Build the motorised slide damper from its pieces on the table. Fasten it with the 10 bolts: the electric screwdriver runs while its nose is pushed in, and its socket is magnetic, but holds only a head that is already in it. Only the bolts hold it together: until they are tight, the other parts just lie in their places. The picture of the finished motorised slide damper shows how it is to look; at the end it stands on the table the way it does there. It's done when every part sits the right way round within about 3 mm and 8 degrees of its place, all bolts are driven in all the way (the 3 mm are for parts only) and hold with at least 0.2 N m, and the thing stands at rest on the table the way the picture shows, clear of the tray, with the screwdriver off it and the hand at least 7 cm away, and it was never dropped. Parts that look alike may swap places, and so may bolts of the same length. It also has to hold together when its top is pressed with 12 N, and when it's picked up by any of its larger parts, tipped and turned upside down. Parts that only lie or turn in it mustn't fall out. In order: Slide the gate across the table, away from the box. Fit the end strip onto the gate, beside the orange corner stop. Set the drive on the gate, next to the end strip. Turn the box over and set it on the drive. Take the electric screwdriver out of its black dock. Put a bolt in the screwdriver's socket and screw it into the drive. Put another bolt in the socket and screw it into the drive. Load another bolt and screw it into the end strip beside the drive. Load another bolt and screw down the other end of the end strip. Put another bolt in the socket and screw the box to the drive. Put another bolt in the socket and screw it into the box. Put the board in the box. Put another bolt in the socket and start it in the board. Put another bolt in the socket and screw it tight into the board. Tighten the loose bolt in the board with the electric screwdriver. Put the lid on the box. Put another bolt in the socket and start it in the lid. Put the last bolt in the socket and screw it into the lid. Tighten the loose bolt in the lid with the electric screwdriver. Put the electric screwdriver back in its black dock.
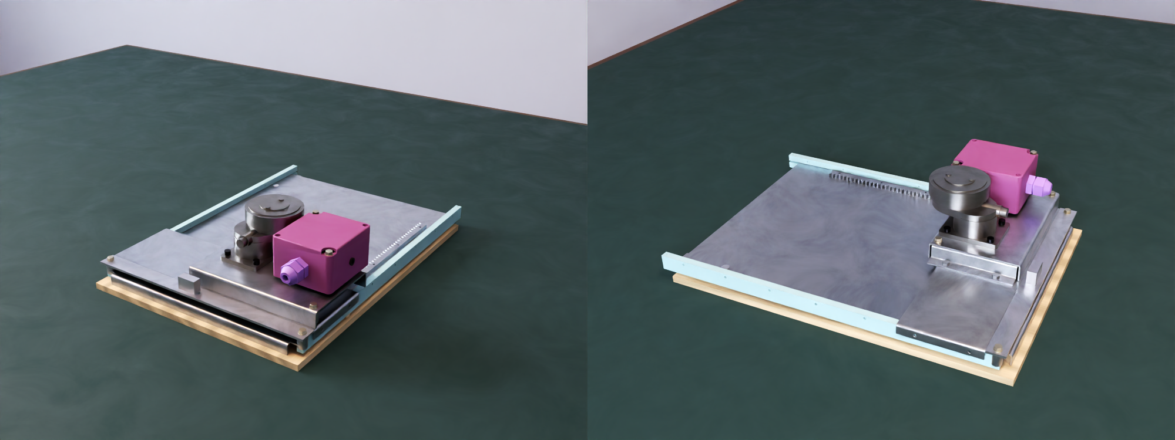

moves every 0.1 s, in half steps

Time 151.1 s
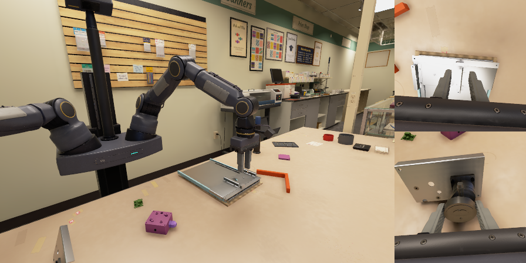C514 R411593321557567548564500424052e341518352 L535575403499600501422500437030e480478445

R503422507498508503500
R514422515496514509500
R521428525491524516500
R533444536489532522500
R540460541487538525500
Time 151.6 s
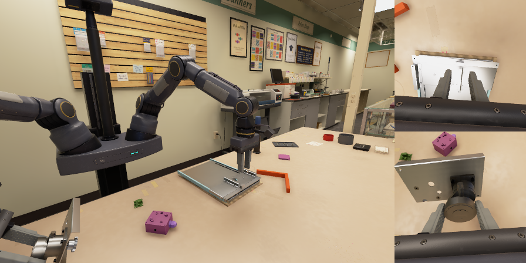C514 R415576325555577533550502413052e336494357 L535575403499600501422500437030e480478445

R545470544486542530500
R543474546488544533500
R542480547493544534500
R544486549494546535500
R544492551497548535500
